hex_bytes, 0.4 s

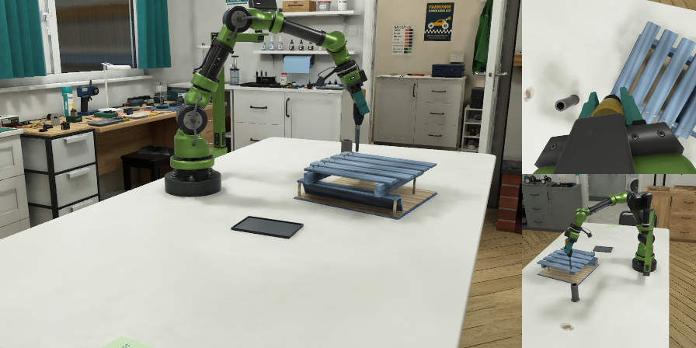R 316 200 1643, 41 91 -1, -1 -1 -100, 41. Camera 430, 0 24 97, 100 0 0

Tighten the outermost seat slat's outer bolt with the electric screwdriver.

7DB7FF856800800800C97
